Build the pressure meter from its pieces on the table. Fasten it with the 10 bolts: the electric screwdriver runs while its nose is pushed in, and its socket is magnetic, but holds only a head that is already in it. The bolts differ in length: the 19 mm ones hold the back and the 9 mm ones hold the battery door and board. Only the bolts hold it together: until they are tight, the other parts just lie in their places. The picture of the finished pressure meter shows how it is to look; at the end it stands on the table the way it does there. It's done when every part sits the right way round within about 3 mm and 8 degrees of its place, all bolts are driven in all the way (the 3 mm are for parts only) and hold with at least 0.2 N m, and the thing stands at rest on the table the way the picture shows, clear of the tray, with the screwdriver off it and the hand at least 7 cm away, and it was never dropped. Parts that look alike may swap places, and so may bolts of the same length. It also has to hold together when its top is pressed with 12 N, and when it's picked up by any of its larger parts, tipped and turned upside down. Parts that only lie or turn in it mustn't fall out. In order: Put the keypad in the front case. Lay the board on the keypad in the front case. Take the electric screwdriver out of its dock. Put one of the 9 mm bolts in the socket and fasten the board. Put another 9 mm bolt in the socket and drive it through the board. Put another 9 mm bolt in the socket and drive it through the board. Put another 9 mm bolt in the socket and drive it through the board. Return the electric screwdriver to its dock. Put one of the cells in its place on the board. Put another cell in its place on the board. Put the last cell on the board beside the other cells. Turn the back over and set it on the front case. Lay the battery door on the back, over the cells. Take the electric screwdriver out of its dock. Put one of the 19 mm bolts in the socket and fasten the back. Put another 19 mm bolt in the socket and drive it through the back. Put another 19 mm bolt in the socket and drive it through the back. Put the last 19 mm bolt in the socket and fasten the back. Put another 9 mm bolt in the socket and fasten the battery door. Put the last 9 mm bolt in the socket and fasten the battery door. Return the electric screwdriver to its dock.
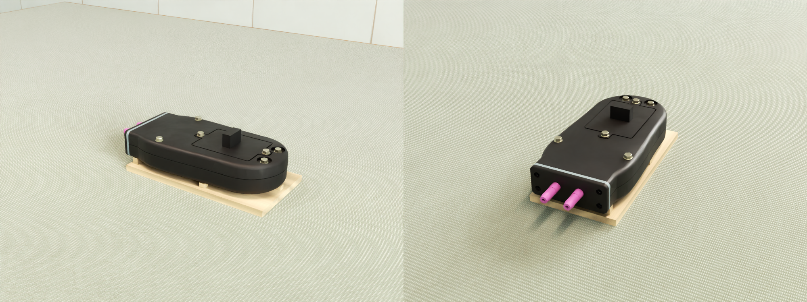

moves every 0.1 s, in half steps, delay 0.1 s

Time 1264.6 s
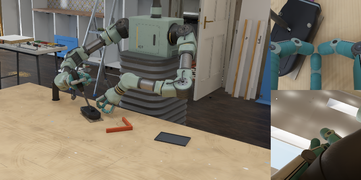C517 R440621680563472428567472569025t500527635i511511653m484508656e407618791 L458666697439575526523486596008t500512633i510494633m490494633e560622659

Rt505509492i503498500
Rt505510491m503495498
Rt505509492i504500501
Rt505508493i501498501
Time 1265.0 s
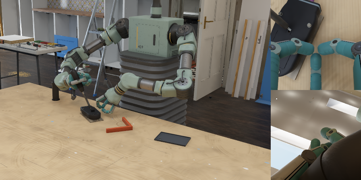C517 R440621680563472428567472569024t500527635i513511653m485508655e407618791 L458666697439575526523486596008t500512633i510494633m490494633e560622659

Rt505508493i501498501m500496499
Rt505508493i500498501
Rt505508493m499497500
Rt505508493i498497500
Rt505508493i497497500
Rt505508493i499498500
Rt505508493i499497500
